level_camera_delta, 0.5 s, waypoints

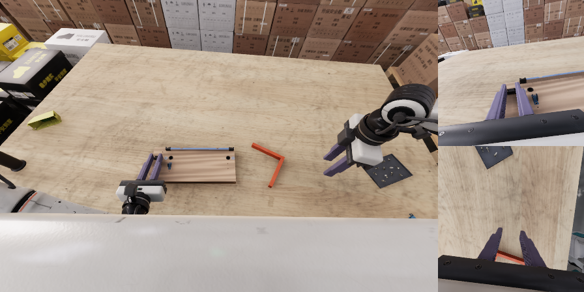R 344 490 227, 0 100 0, -30 0 -95, 45. L -229 555 286, 0 31 95, 100 0 0, 22. Base. Camera 597, 0 86 52, 100 0 0

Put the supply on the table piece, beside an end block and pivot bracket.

R500500500 L500501500500500500522 B500500500
